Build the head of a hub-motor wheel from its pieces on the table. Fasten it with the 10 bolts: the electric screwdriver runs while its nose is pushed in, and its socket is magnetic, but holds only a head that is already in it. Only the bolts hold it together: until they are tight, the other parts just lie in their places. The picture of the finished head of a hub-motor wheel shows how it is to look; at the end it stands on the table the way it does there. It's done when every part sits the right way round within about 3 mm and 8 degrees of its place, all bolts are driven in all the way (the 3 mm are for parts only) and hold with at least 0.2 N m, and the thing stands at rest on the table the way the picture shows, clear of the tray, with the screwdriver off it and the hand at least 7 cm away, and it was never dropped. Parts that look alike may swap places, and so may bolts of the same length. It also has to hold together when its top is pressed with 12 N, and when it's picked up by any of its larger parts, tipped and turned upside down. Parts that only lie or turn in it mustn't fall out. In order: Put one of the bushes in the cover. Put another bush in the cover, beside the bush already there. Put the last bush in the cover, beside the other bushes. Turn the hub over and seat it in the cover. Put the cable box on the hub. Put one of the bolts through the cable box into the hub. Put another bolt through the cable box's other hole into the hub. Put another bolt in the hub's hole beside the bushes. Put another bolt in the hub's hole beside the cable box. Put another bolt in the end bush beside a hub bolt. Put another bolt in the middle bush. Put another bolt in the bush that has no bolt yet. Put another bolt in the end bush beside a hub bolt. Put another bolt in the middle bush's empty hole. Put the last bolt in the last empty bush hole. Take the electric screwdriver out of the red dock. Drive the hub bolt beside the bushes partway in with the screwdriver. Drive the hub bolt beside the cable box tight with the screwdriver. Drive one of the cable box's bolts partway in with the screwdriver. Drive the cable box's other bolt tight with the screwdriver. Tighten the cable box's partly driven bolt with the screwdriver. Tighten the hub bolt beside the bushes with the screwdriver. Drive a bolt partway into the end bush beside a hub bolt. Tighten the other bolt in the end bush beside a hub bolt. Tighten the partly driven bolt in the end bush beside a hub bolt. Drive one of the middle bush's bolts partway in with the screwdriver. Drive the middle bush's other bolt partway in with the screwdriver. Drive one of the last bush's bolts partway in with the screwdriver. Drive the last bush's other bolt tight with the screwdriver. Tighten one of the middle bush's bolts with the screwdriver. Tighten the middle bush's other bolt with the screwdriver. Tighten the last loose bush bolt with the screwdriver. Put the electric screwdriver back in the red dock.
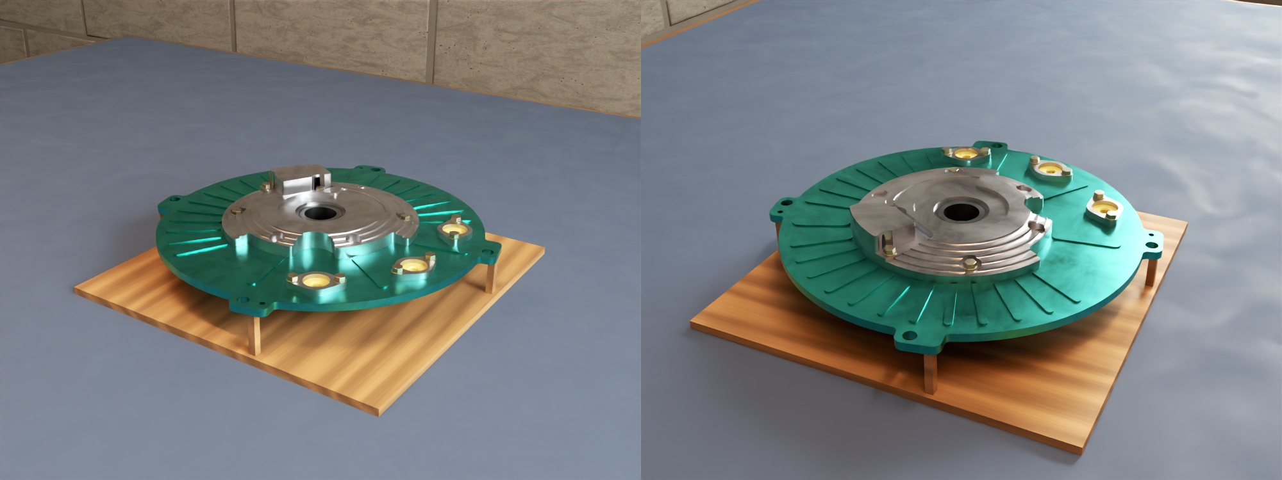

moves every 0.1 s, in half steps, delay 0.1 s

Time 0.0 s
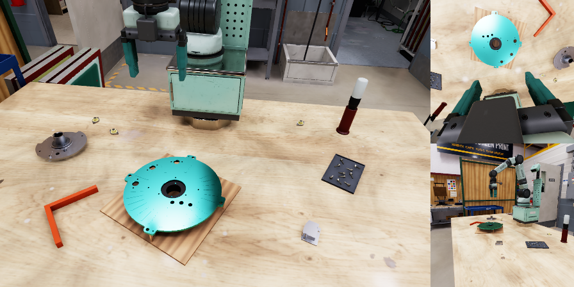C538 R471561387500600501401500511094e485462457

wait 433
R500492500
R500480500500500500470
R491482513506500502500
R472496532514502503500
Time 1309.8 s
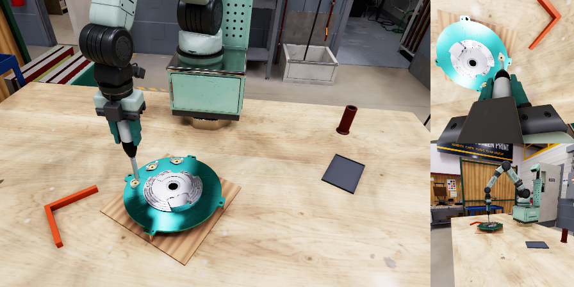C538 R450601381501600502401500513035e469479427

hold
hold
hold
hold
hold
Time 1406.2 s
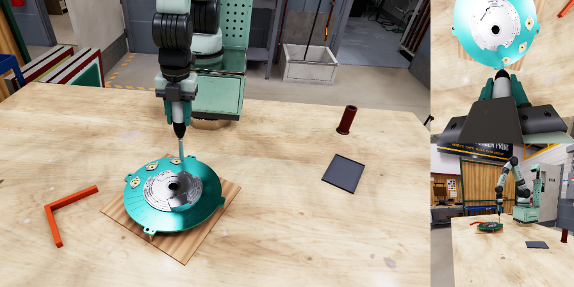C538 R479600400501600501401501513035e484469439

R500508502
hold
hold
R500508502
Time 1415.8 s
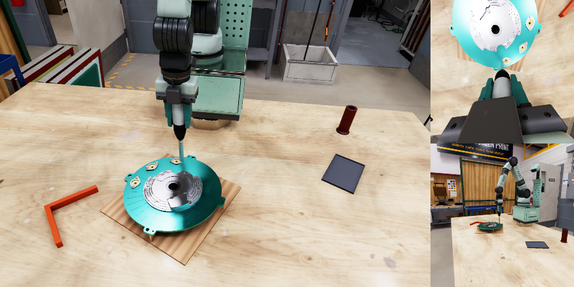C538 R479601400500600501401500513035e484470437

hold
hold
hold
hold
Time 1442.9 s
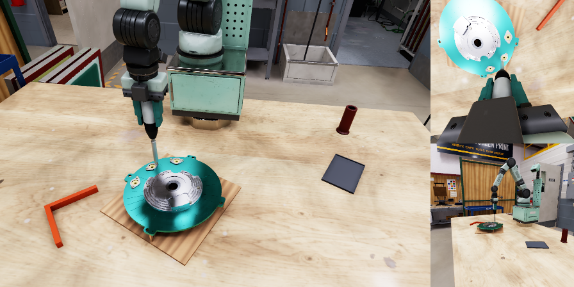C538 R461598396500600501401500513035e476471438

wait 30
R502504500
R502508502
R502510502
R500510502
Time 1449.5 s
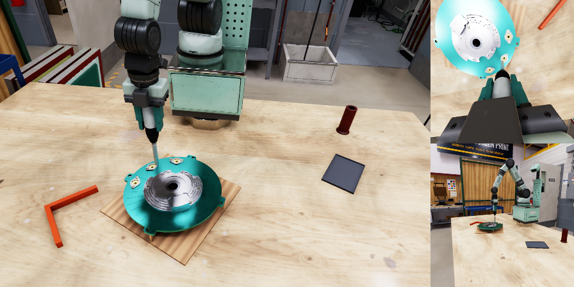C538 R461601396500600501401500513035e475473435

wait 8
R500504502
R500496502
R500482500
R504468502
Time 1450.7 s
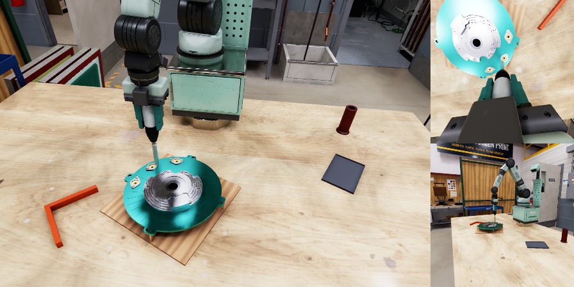C538 R461600396500600501401500513035e475472436

R516468507
R531476512
R539488514
R535498512
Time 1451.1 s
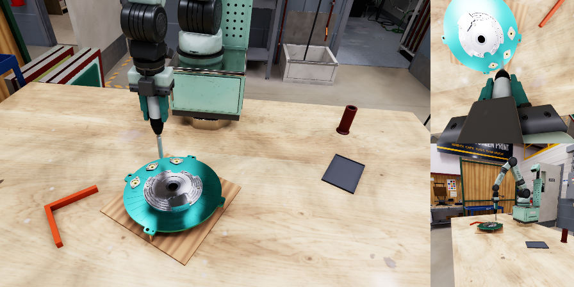C538 R466595398500600501401500513035e479469441

R527508510500500498500
R514512507
R506512504
R502508500
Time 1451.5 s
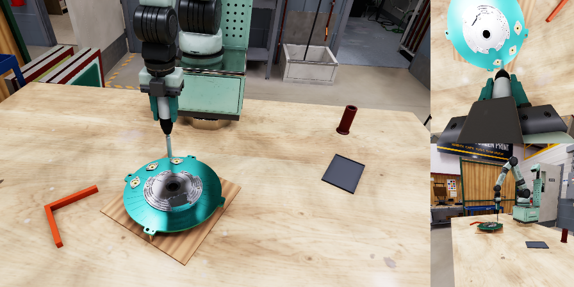C538 R471597400501600501401501513035e481468441

hold
R500500500
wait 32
R500500502
R500504502
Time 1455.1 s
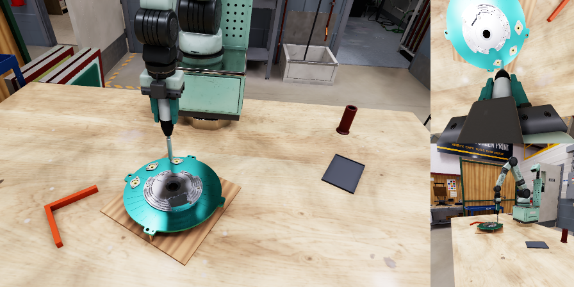C538 R471598400501600501401501513035e480469440

R500508502
R500510502
R500510502
hold
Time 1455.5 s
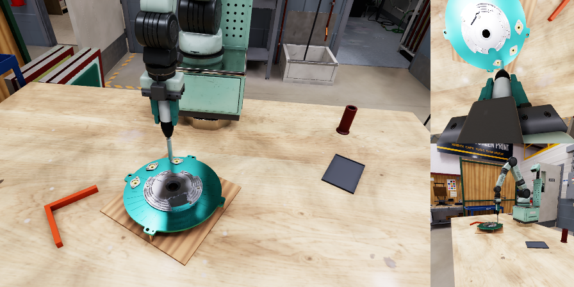C538 R471599400501600500401501513035e480470439

R500506500
R500506500
hold
R500508502
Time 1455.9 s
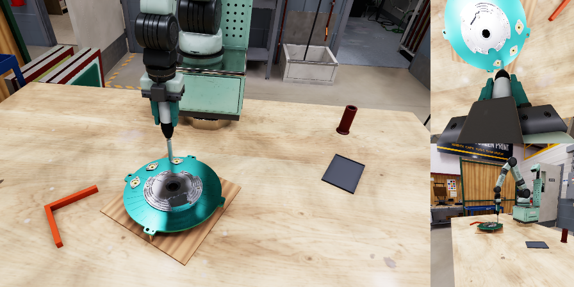C538 R471600400501600501401501513035e480470439

hold
hold
R500508500
hold
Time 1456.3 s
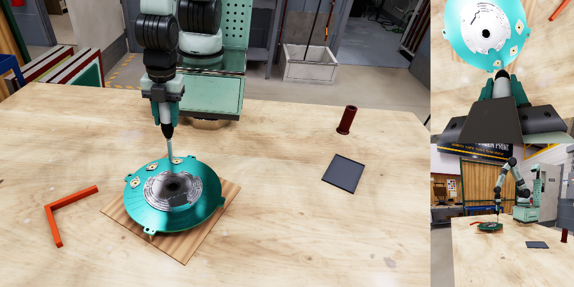C538 R471600400501600500401501513035e480470438

hold
R500508502
hold
hold
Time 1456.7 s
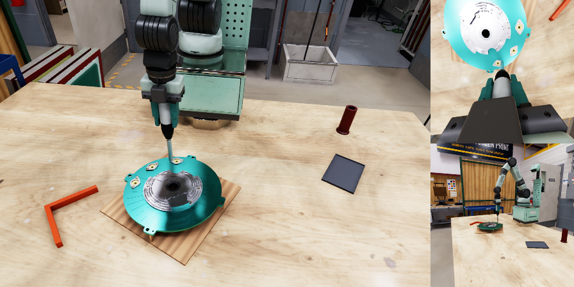C538 R471601400501600501401501513035e480470438

hold
R500508502
hold
R500508502
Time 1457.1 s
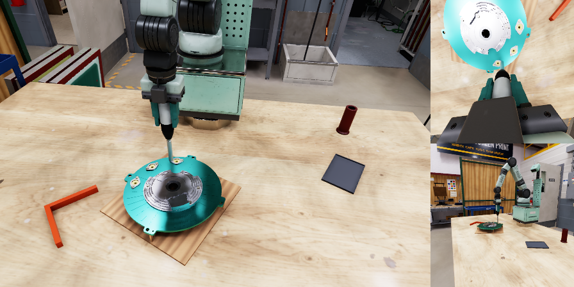C538 R471601400501600500401501513035e480470438

hold
R500508500
hold
R500510502
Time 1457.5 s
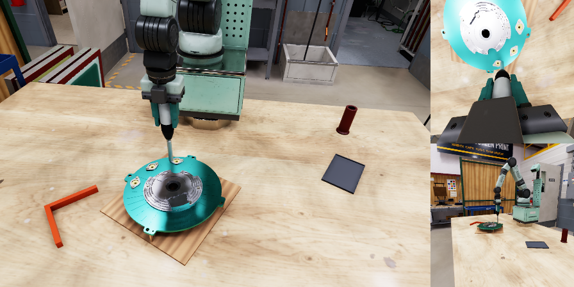C538 R471601400501600501401501513035e480471438

hold
R500508502
hold
hold
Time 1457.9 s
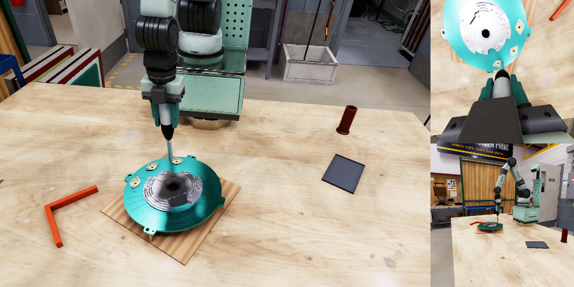C538 R471601400501600501401501513035e479471437

hold
hold
hold
hold
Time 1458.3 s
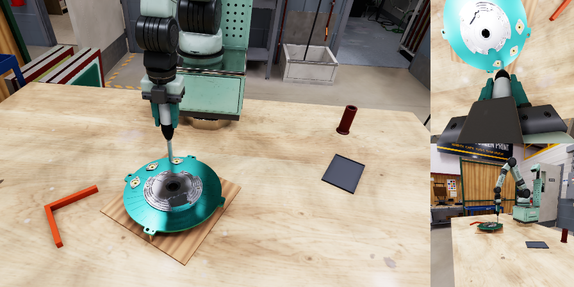C538 R471601400501600501401501513035e480471437

hold
hold
hold
hold
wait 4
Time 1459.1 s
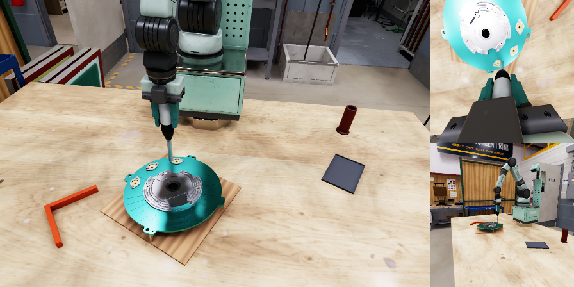C538 R471601400501600501401501513035e480471437

hold
hold
hold
hold
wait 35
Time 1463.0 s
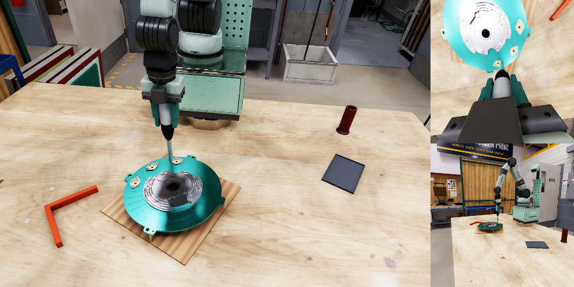C538 R471601400501600501401501513035e479471437

hold
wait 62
R500500502
R498492500
R498478500
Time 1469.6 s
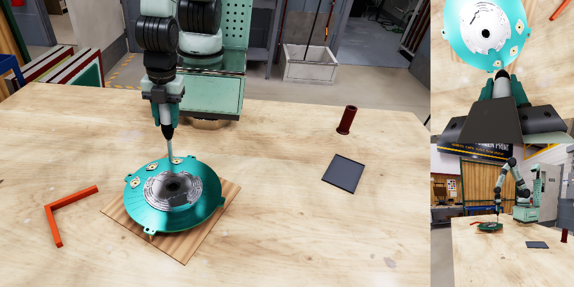C538 R471601400501600500401501513035e480470438

R492468496
R475468485
R456478475
R452490471
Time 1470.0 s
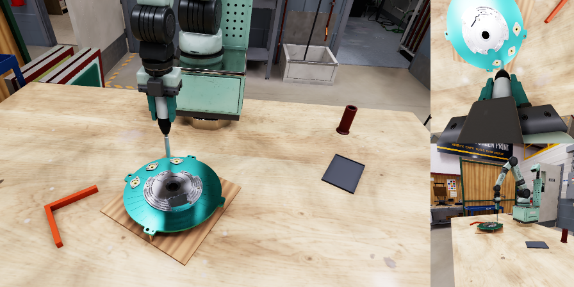C538 R468596398501600500401501513035e480468442

R454496469500500502500
R460500472
R467504480
R477512487500500500500
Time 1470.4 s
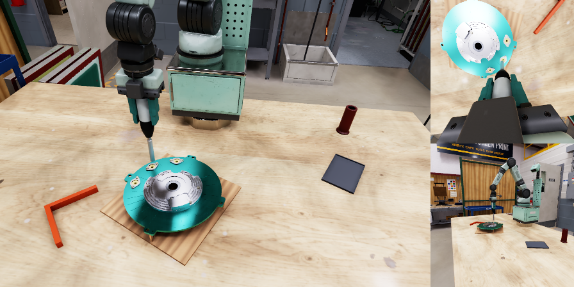C538 R459595392500600501401500513035e475471438

R490516493
R496514496
R498508498
R500502500
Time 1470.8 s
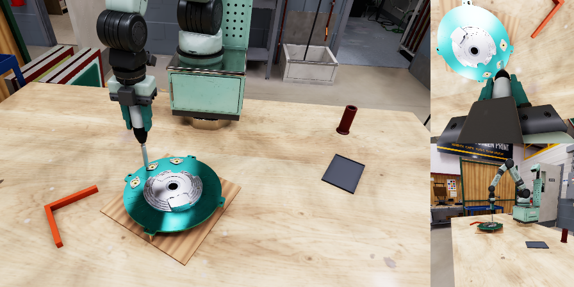C538 R455598390500600501401500513035e473473435

hold
hold
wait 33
R500500500
R500504502
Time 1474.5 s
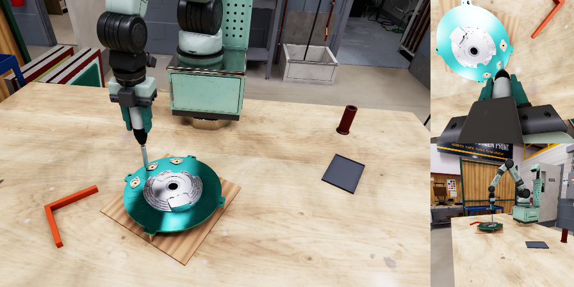C538 R455598390500600501401500513035e473473435

R502508502
R502508502
R500508502
R500510502
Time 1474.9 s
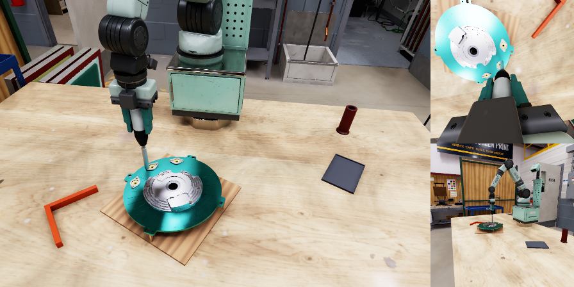C538 R456600391500600501401500513035e473474434

hold
R500508500
hold
R500506500
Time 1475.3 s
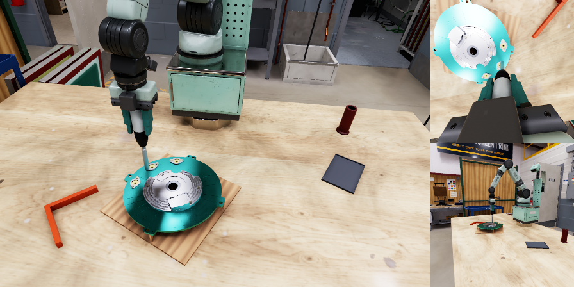C538 R455601391500600501401500513035e472474433

R500508502
hold
R500508502
R500508500
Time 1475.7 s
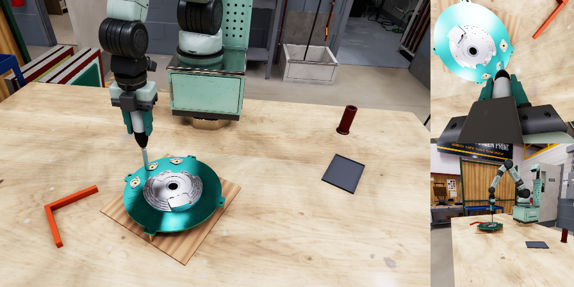C538 R455601391500600501401500512035e472475433

hold
R500508500
R500510502
hold
hold
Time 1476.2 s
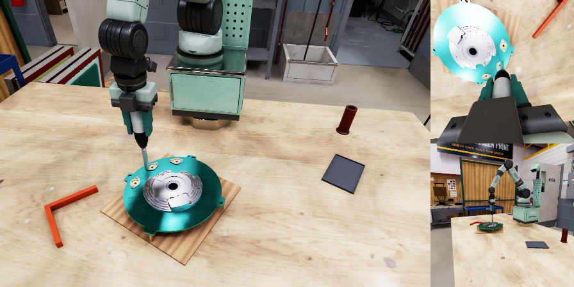C538 R455601391500600501401500513035e472475433

hold
hold
hold
hold
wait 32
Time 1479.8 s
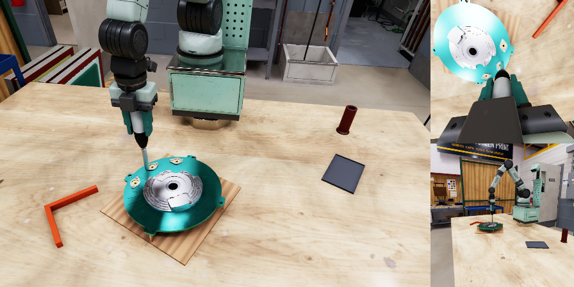C538 R455601391500600501401500513035e472475433

hold
hold
hold
hold
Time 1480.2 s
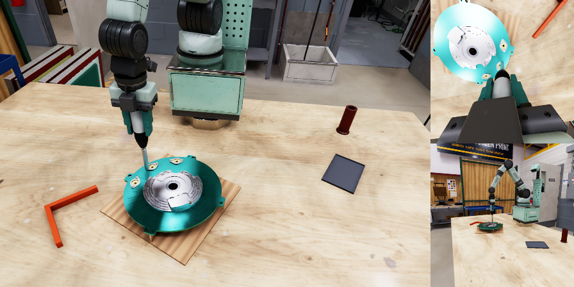C538 R455601391500600501401500513035e472475433

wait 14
R500508502
R500502502
R500494502
R500478500
R498466496
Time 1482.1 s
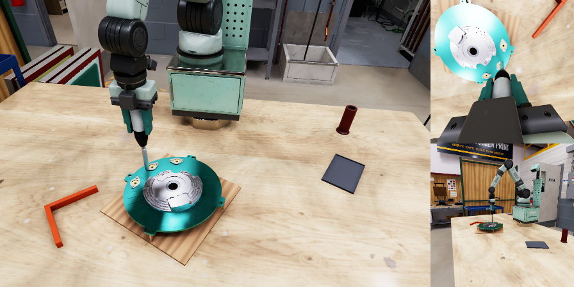C538 R455600391500600501401500513035e472474433

R489466481
R482480465
R480492459
R482502463
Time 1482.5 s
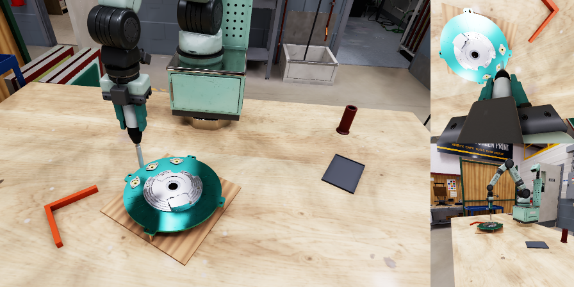C538 R453595386500600501401500513035e473473435

R487510477
R493518488
R498514496
R500508500
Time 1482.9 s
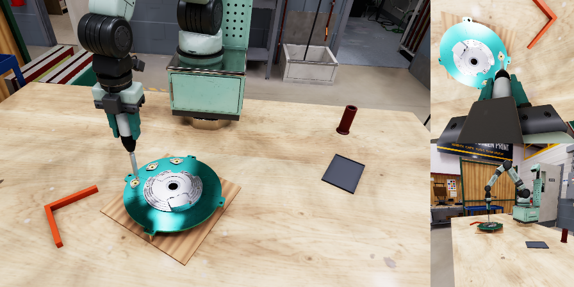C538 R450598381500600501401500513035e470477430

R500502500
hold
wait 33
R500500500
R502506502
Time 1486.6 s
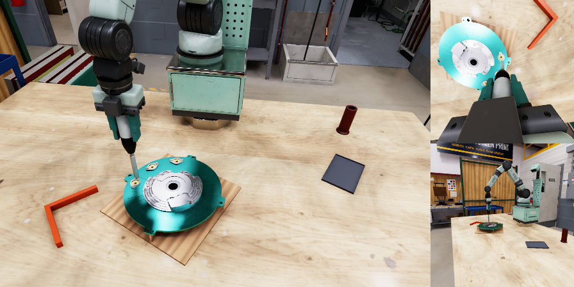C538 R450598381500600501401500513035e470477430

R502510502
R500510500
R500512500
hold
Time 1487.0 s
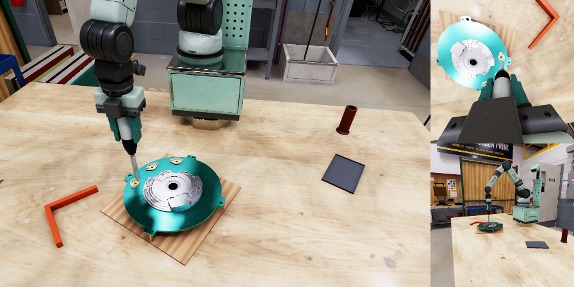C538 R450600381500600501401500513035e470478429

hold
R500506500
R500508500
R500508502
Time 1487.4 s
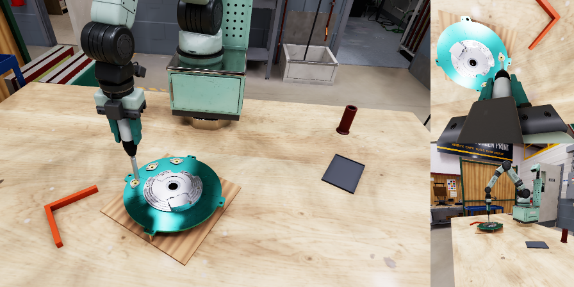C538 R450601381500600501401500513035e470478428

R500508502
hold
R500508500
hold
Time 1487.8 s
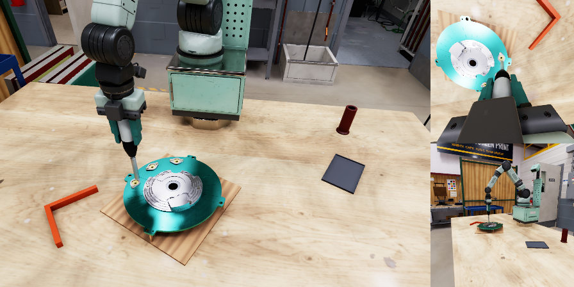C538 R450601381500600501401500513035e470478428

R500508502
R500510502
hold
hold
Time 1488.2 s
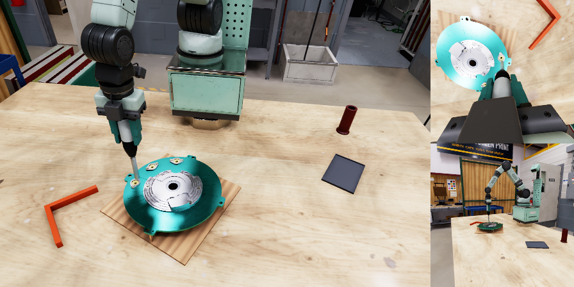C538 R450601381500600501401500513035e470478428

hold
R500508502
hold
hold
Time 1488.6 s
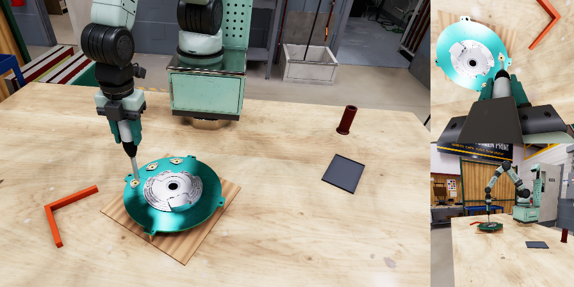C538 R450601381500600501401500513035e470478428

hold
hold
hold
hold
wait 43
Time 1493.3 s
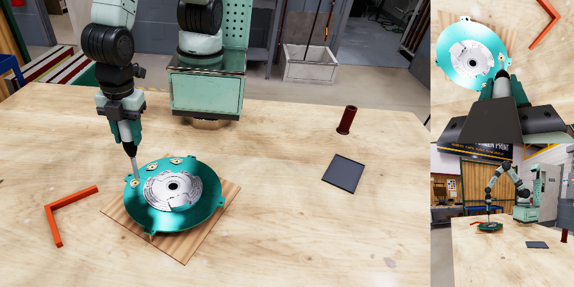C538 R450601381500600501401500513035e470478428

hold
hold
hold
hold
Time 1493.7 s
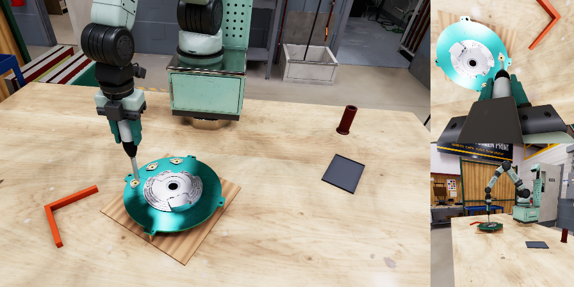C538 R450601381500600501401500513035e470478428

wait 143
R500506500
R500494500
R504476502
R518456503500496500500
R538442502500490498500
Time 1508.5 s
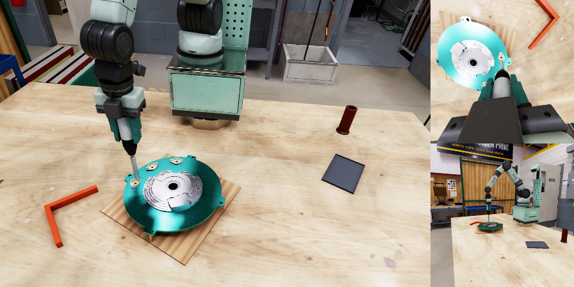C538 R451599381500600501401500513035e470477429

R568450500500482500500
R592468502500478500500
R606478504500476500500
R606482504500476500500
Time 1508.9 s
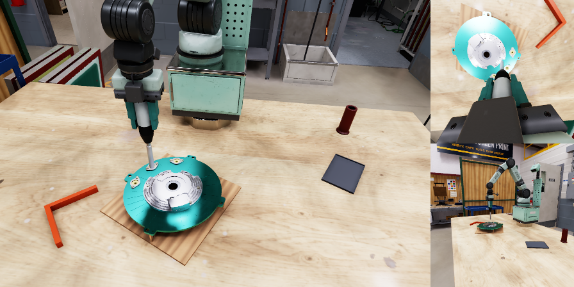C538 R465590382500600501400500501035e478471436

R607482508500474500500
R605484512500472498500
R603486516500472498500
R599490518502474500500
